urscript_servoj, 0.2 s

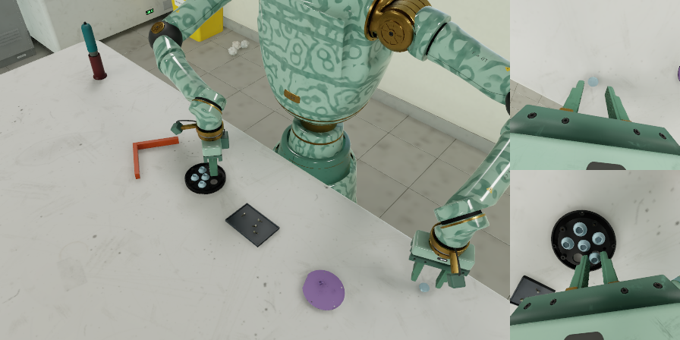R joints 74 15 -88 90 97 -103 147, 451 -20 788, 0 0 -100, -62 -79 0, 21. L joints 3 84 -14 91 107 -83 50, 372 569 806, -1 -1 -100, 41 -91 1, 40. Torso joints 287. Camera 989 649 1630, -51 -49 -71, -69 72 0
servoj([1.2865, 0.2538, -1.5403, 1.5782, 1.6955, -1.8009, 2.5619]) # right
rq_move(206) # right
servoj([0.0575, 1.4590, -0.2509, 1.5814, 1.8655, -1.4454, 0.8748]) # left
rq_move(163) # left
set_torso([0.287])

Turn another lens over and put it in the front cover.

servoj([1.2751, 0.2547, -1.5435, 1.5760, 1.6803, -1.7908, 2.5566]) # right
rq_move(210) # right
